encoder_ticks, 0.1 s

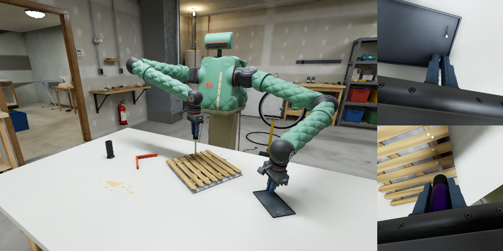R joints 101 19 -111 109 -85 70 -58, 650 92 171, -1 1 -100, -56 -83 0, 30. L joints 62 63 -76 88 -96 81 -26, 763 524 18, -11 -8 -99, -76 -64 14, 6. Torso joints 675. Base. Camera 1536 539 539, -83 -46 -31, -48 88 0
3196,2261,786,3290,1078,2841,1386,30,2752,2766,1183,3050,961,2974,1747,6,675,0,0,2048

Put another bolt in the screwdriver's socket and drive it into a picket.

3193,2261,784,3289,1075,2838,1386,19,2752,2766,1183,3051,959,2973,1748,13,675,0,0,2048
